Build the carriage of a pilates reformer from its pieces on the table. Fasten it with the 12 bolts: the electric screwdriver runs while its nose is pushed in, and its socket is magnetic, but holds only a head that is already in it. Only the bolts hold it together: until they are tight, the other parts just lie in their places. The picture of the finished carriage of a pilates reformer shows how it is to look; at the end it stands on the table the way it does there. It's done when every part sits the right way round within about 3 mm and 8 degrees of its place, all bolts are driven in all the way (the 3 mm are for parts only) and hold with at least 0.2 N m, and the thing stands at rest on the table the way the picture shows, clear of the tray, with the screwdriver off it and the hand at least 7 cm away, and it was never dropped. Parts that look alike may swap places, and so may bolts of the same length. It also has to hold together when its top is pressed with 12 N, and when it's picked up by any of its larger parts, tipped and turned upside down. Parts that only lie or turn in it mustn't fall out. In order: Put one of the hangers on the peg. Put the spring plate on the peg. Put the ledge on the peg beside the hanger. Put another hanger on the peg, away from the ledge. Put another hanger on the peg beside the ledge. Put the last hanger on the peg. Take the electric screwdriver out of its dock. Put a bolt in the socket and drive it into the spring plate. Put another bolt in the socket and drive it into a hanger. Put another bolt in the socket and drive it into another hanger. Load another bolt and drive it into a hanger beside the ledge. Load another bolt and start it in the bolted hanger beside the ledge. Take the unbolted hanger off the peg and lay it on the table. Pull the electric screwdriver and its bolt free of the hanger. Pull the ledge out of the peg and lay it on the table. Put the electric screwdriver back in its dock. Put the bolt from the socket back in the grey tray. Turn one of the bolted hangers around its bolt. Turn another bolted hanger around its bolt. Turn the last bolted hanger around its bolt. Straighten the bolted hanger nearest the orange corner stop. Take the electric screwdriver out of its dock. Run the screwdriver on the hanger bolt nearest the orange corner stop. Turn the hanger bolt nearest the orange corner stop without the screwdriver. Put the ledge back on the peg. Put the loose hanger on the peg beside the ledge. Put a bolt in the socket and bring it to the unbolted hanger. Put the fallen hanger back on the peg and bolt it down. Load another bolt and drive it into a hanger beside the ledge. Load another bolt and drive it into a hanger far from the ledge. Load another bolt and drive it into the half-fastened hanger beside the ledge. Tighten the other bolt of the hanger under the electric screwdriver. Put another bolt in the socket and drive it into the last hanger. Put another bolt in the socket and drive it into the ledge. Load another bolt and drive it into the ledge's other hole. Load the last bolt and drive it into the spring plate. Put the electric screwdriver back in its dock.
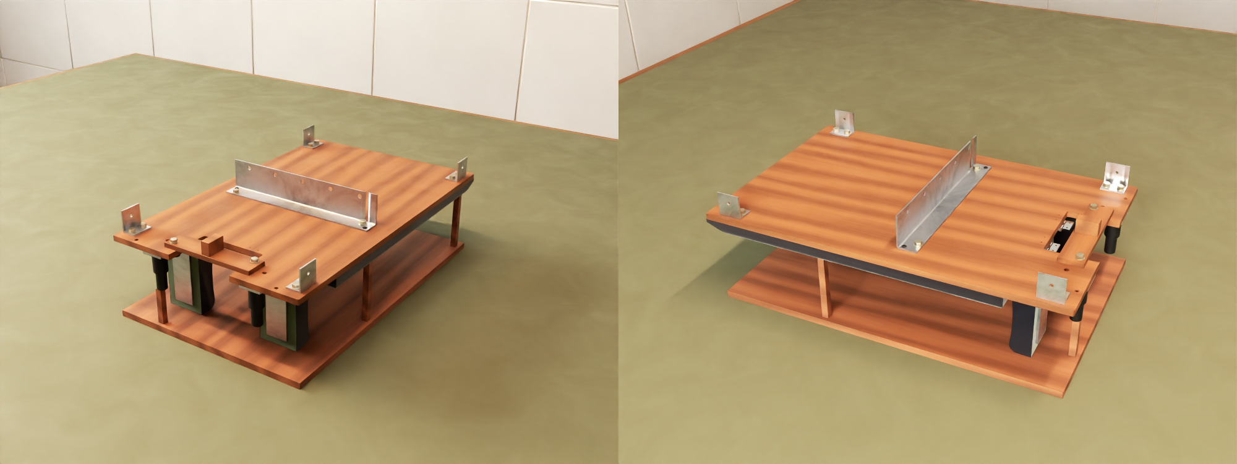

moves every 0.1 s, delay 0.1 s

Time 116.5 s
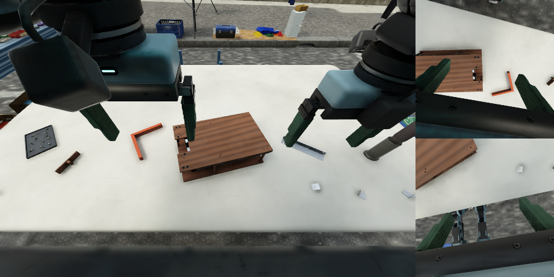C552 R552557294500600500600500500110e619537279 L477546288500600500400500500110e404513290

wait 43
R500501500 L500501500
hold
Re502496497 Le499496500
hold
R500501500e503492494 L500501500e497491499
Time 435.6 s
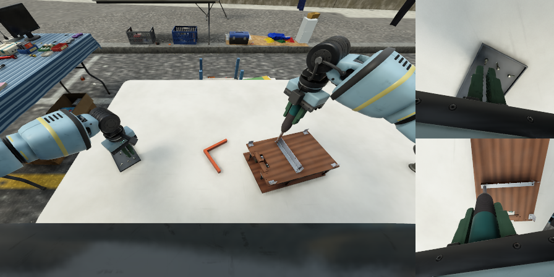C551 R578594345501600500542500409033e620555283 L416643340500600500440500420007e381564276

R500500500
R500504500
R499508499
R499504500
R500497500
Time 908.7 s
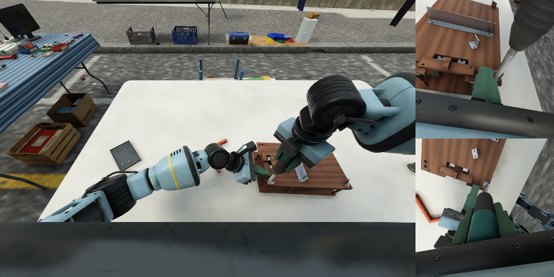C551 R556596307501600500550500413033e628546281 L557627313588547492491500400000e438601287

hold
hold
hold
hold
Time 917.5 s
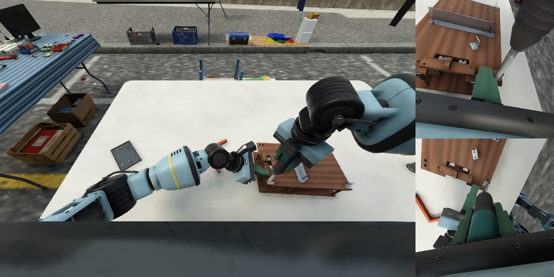C551 R556596307500600500550500413033e628546281 L557628314588547492491500400000e438601287

hold
R500505500
R500510500
R500510500
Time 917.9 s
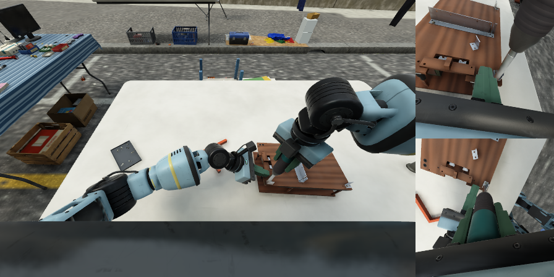C551 R556597308500600500550500414033e628547281 L557628314588547492491500400000e438601287

R500506500
R500501500500501501500
R500496500
R500496500
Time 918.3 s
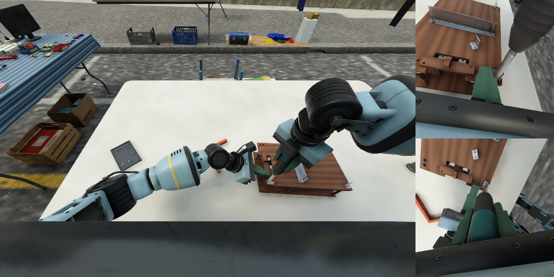C551 R556596308500600500550500413033e628546281 L557628314588547492491500400000e438602287

hold
hold
hold
hold
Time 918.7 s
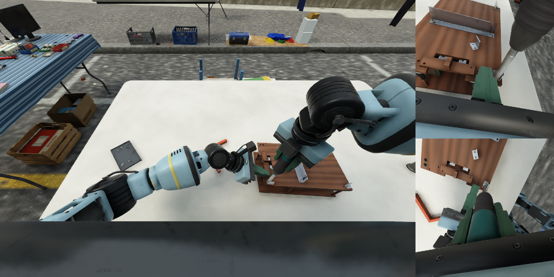C551 R556596307500600500550500413033e628546280 L557628314588547492491500400000e438601287

hold
hold
hold
hold
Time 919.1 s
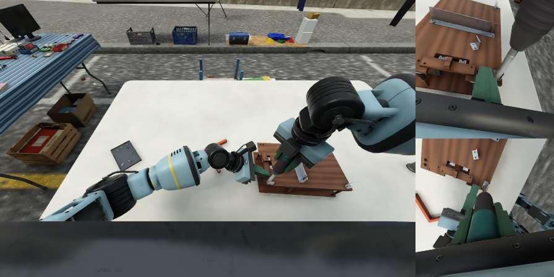C551 R556596307500600500550500413033e628546280 L557628314588547492491500400000e438602287

hold
hold
hold
hold
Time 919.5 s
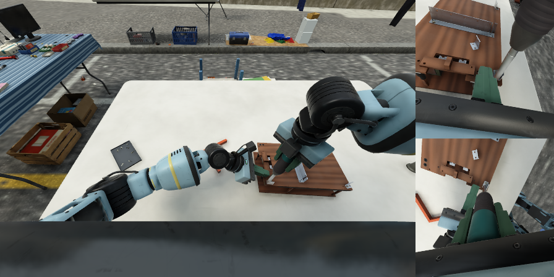C551 R556596307500600500550500413033e628546280 L557628314588547492491500400000e438602287

hold
hold
hold
hold
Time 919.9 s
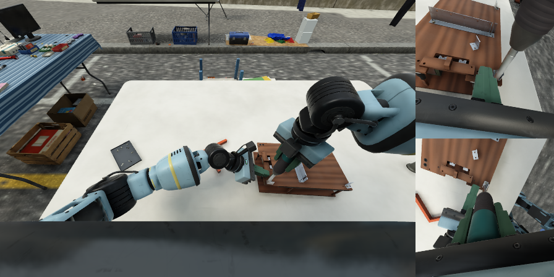C551 R556596307500600500550500413033e628546280 L557628314588547492491500400000e438602287

hold
hold
hold
hold
